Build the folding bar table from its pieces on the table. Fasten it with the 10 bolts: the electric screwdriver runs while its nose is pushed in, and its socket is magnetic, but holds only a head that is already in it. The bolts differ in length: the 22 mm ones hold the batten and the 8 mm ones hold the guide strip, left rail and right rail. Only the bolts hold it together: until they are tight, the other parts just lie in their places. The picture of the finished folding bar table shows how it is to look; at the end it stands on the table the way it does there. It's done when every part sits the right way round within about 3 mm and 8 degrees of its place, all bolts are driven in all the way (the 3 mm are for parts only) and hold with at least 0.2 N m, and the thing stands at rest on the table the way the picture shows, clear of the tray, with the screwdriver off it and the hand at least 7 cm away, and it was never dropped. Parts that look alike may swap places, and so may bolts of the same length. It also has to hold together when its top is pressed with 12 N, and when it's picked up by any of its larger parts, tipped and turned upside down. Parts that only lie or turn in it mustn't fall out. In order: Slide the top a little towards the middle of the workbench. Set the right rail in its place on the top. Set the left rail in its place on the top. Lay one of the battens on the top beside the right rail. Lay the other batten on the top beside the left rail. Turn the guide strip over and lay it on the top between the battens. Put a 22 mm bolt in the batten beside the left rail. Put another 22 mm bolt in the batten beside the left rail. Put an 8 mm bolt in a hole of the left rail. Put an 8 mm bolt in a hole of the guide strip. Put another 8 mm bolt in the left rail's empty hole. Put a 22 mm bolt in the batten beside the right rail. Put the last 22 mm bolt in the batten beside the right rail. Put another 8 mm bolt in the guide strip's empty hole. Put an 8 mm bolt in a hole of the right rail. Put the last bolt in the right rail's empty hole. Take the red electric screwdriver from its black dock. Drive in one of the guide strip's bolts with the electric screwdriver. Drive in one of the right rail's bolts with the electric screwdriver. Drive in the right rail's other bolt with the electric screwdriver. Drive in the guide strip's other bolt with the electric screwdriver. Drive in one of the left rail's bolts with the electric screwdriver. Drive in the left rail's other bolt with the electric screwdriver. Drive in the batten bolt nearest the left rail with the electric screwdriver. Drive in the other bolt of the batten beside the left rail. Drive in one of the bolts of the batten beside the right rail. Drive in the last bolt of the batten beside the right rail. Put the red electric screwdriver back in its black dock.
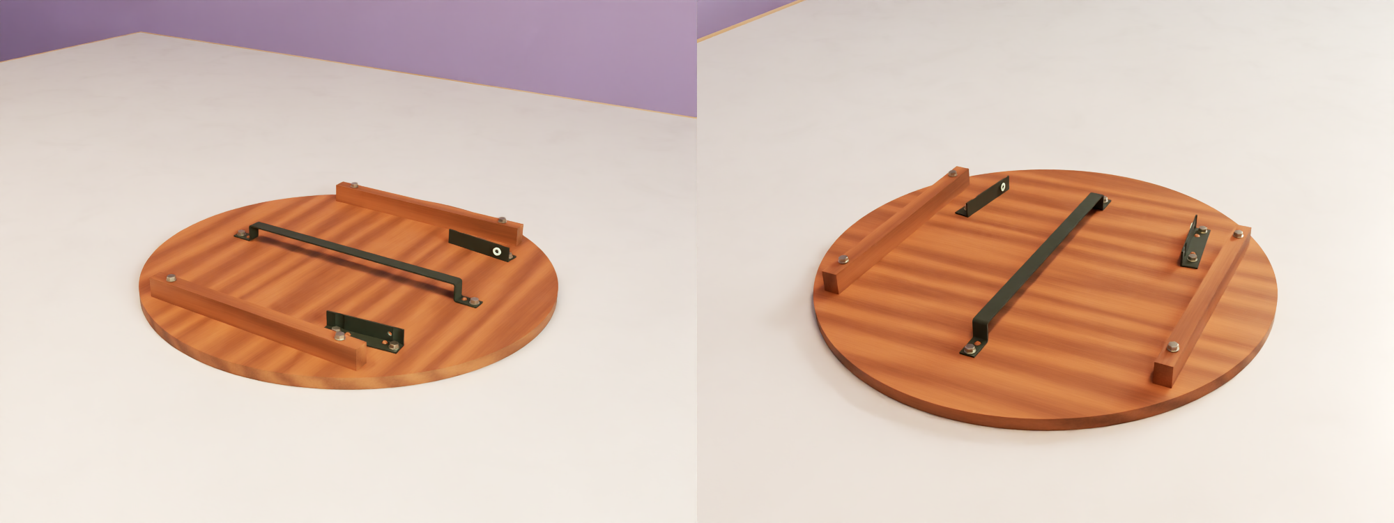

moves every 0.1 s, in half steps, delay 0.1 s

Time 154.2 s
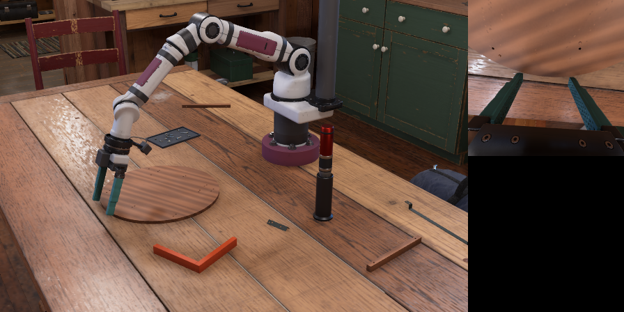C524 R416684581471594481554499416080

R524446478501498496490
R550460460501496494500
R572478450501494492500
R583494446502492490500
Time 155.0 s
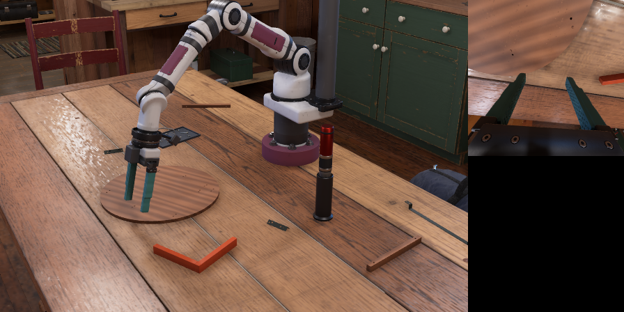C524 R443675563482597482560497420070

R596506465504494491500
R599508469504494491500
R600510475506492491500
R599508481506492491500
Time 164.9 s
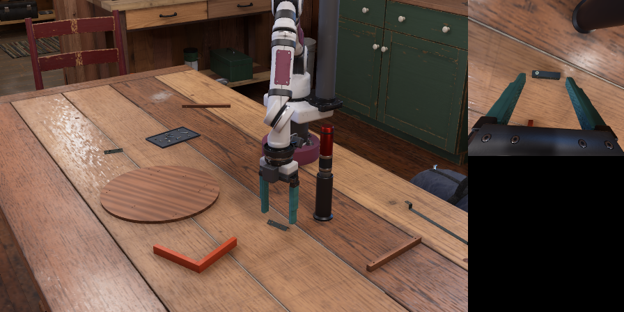C524 R524682560501600501576500434070

R498522500
R500518500
R500516500
hold
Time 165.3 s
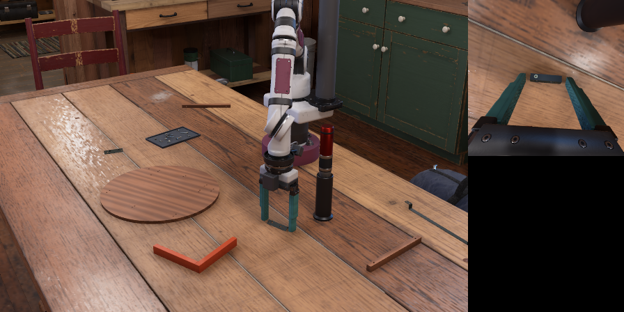C524 R524687560500600501575500434070

hold
R500500500500500500460
R500500500500500500460
R500500500500500500460
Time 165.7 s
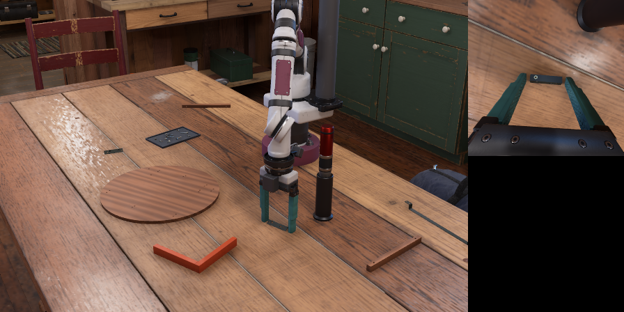C524 R524687560500600501575500434060

R500500500500500500490
R500500500500500500490
R500500500500500500490
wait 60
R500498500
R500480500
R502458500
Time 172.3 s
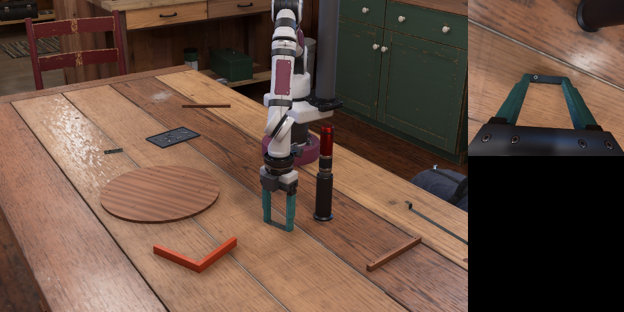C524 R524686560500600501575500434055

R506438511500504500500
R512426525500510500500
R517422542500514500500
R523422555502518500500
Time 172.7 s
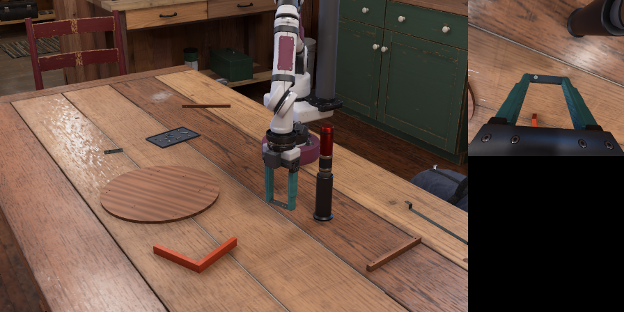C524 R526672563500600499572499431055

R525428562502522498500
R528434560502528498500
R532442538500540498500
R537450511501550496500
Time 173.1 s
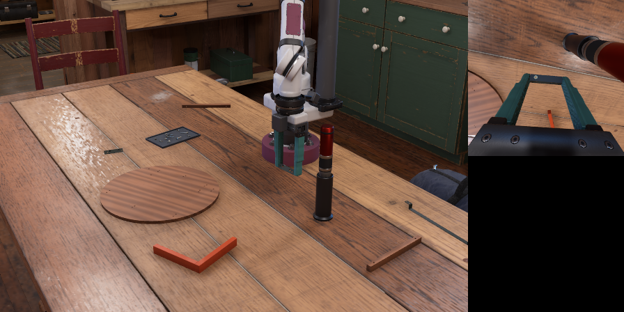C524 R531656575500600498557498418055

R532476467503548496500
R527506428502540498500
R524526413500532498500
R520538412498526498500
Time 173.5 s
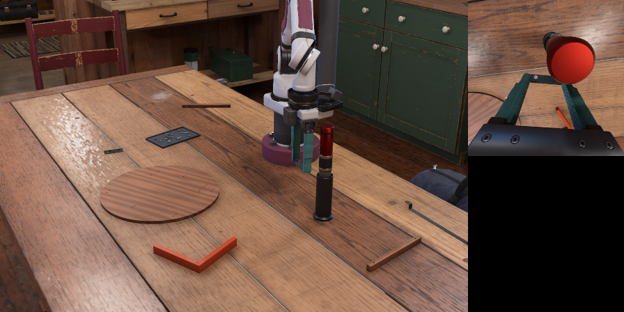C524 R538653566500600500527500404055

R517548416498522498500
R517554420498520500500
R515560428498518500500
R516566436496514499500
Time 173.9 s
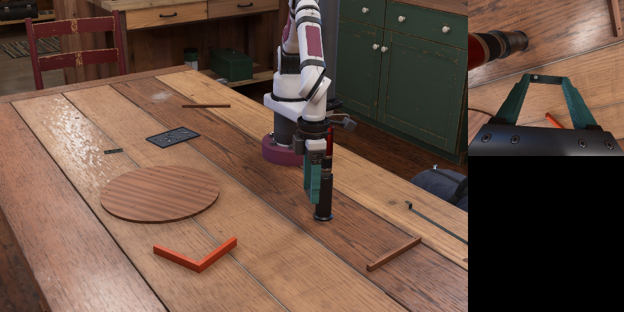C524 R542663548501600502511502401055

R513562452496510499500
R508552467498508500500
R506542479498506498500
R504532487
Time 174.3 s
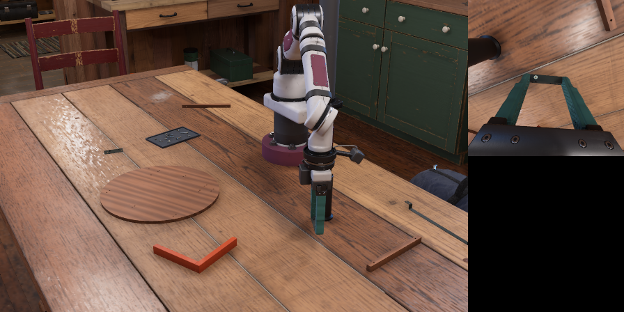C524 R544676539501600502504502400055

R504528491498502500500
R503526492
R501526494
R501526496
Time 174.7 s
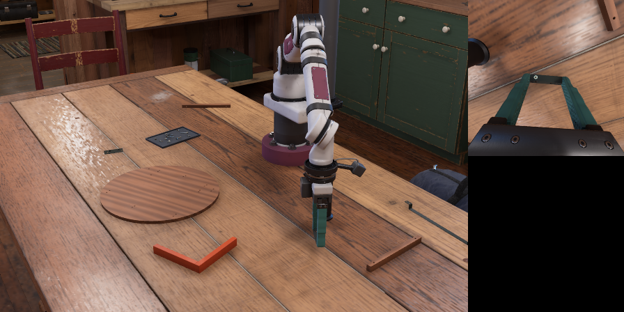C524 R545682537501600501502501400055

R500524498500502500500
R502520500
R502512500
R500504500
